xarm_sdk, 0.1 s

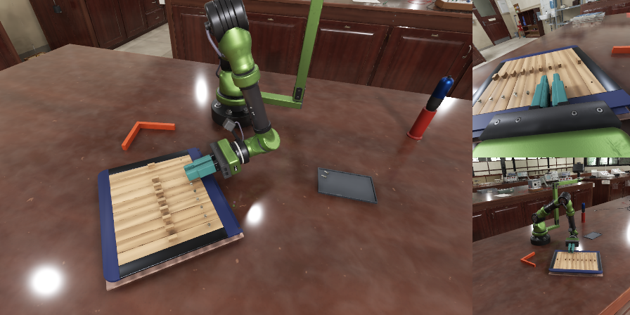R 370 -5 49, 61 -77 -21, -78 -62 1, 11. Camera 785 231 508, -72 -20 -66, -29 96 2
arm.set_servo_cartesian([370.0, -4.9, 48.5, 178.5, -78.1, -50.2])
arm.set_gripper_position(99)

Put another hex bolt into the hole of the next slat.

arm.set_servo_cartesian([370.0, -4.9, 59.7, 178.4, -78.1, -50.1])
